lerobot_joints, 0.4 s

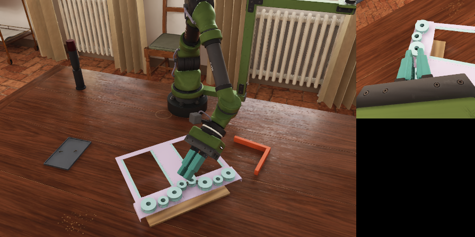R joints -29 30 8 109 -100 55 -69, 486 165 884, 73 -31 -61, -38 -92 1, 11. Camera 1028 359 1478, -76 -30 -58, -35 93 -1
{"j1.pos": -28.5, "j2.pos": 29.8, "j3.pos": 8.4, "j4.pos": 109.4, "j5.pos": -100.3, "j6.pos": 54.7, "j7.pos": -69.2, "grip.pos": 12}

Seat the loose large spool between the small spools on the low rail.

{"j1.pos": -13.8, "j2.pos": 30.4, "j3.pos": 17.7, "j4.pos": 99.0, "j5.pos": -69.5, "j6.pos": 48.4, "j7.pos": -102.8, "grip.pos": 52}
